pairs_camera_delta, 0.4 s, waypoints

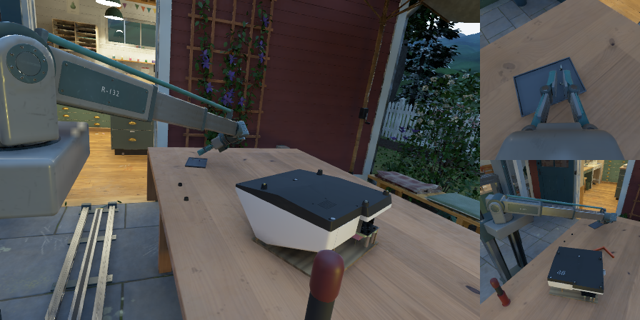R -190 -41 1395, -83 42 37, 30 -22 93, 11. Base. Camera 1163, 10 -96 -26

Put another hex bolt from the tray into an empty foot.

position x=-39 y=+24 z=+21 rotation rx=+0.1 ry=+0.2 rz=+0.1
